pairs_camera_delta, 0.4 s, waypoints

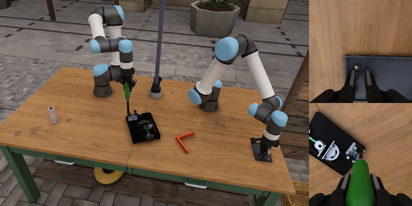R -168 -95 1427, -3 80 59, -81 -37 45, 33. L 628 298 1337, -4 80 60, 12 -59 80, 14. Camera 1048, 3 -80 -60

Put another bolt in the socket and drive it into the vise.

R: position x=+0 y=+3 z=+2 rotation rx=-0.1 ry=+0.2 rz=+0.0 grip=-10 | L: position x=+0 y=+3 z=+2 rotation rx=+0.1 ry=+0.0 rz=+0.0
